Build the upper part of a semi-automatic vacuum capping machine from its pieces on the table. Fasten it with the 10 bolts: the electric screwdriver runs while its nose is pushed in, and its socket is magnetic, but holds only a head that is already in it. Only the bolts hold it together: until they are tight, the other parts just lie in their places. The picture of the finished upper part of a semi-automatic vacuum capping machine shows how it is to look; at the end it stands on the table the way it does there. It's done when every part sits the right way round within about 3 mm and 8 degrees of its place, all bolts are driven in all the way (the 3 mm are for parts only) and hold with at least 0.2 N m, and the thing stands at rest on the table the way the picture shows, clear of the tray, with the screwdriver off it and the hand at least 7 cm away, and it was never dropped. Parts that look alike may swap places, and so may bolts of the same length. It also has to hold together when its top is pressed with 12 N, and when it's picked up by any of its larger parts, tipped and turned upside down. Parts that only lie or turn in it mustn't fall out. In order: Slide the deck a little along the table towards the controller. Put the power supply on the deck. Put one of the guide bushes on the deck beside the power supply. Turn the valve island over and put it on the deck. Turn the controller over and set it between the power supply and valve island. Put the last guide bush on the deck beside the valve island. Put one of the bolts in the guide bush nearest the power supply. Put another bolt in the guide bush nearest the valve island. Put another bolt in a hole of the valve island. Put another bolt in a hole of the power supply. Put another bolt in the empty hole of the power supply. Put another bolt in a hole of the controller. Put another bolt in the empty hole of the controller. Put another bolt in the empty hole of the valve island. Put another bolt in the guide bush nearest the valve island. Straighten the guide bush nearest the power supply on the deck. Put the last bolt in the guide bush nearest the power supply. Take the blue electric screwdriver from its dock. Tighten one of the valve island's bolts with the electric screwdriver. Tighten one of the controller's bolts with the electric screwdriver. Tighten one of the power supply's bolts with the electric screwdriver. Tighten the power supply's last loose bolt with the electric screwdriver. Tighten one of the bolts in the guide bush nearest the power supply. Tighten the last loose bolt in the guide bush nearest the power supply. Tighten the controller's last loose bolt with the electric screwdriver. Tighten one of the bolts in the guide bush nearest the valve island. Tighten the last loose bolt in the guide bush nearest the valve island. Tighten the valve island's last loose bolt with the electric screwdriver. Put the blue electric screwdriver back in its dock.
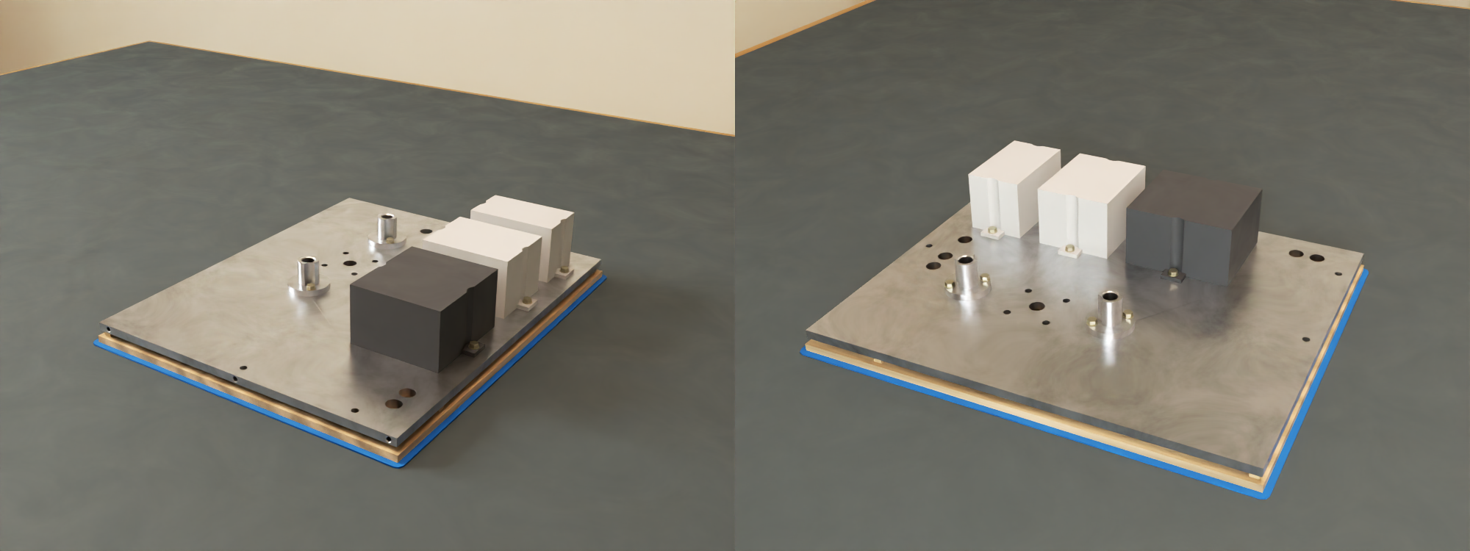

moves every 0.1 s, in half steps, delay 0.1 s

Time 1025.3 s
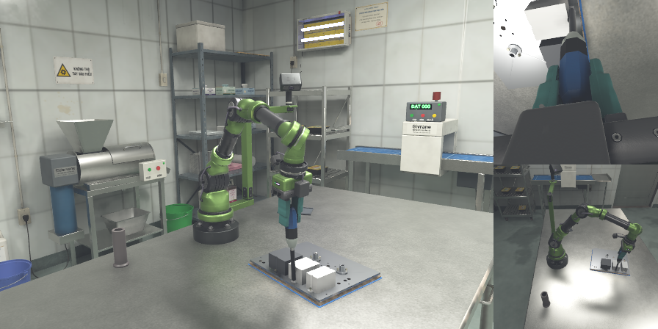C510 R525580479496599516418506443030e495509539

hold
hold
hold
hold
hold
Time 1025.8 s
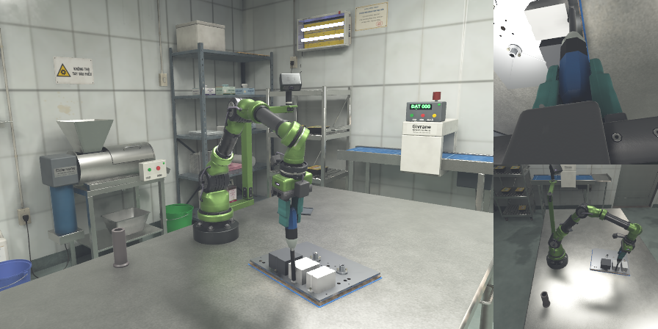C510 R525580479496599516418506443030e495509539

hold
hold
R499512501
hold
hold
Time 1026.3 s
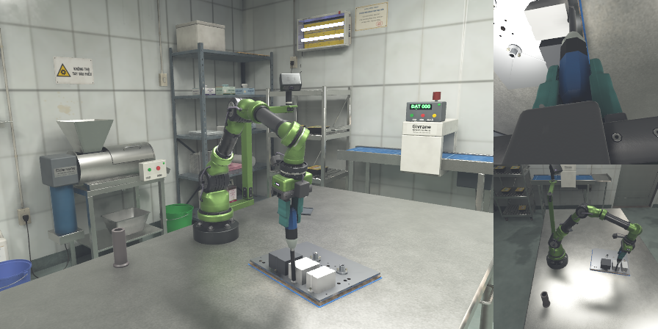C510 R525580479496599516418506443030e495509539

hold
hold
R501512501
hold
hold
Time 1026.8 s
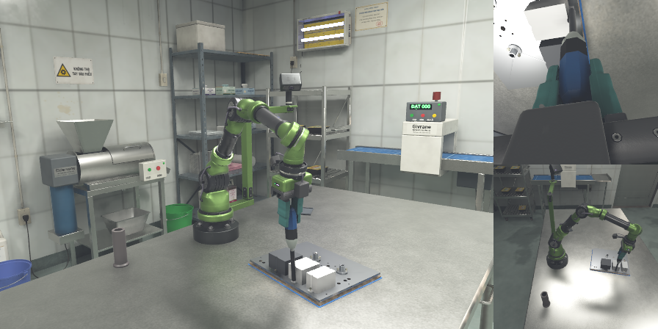C510 R525580479496599516418506443030e495509539

hold
hold
R500512503
hold
hold
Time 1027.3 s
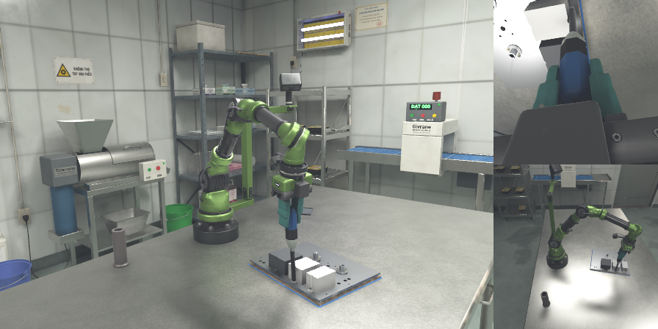C510 R525580479496599516418506443030e495509539

hold
hold
R499512501
hold
R501512501
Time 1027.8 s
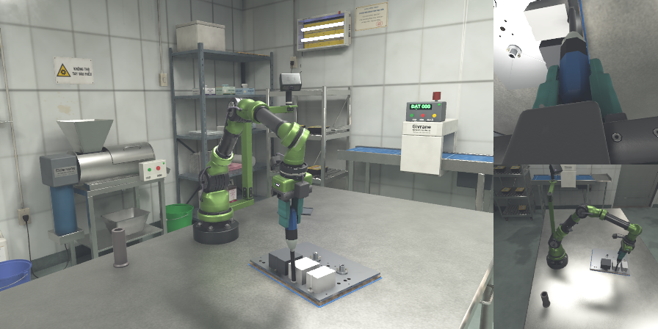C510 R525581479496599516418506443030e495509539

R501512501
hold
R499514501
hold
hold
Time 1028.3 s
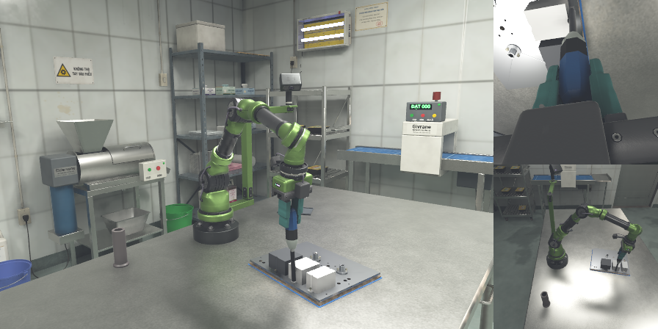C510 R525581479496599516419506442030e495509539

hold
hold
hold
Re490500493
hold
hold
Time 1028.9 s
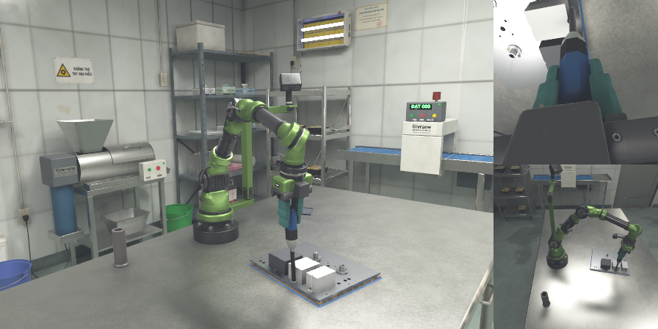C510 R525581479496599516418506443030e494509538

hold
hold
hold
hold
hold
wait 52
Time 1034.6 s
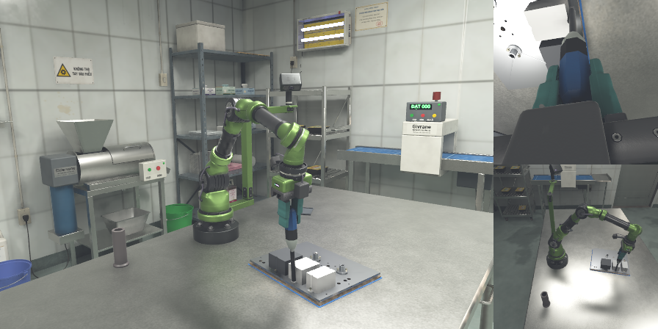C510 R525581479496599516418506443030e493509538

hold
hold
hold
hold
hold
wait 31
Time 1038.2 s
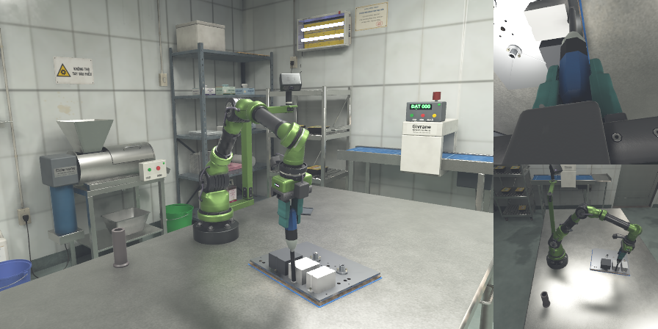C510 R525581479496599516418506443030e493509538

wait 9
R501512501
R501508501
R500502503
R499494499
R500486492
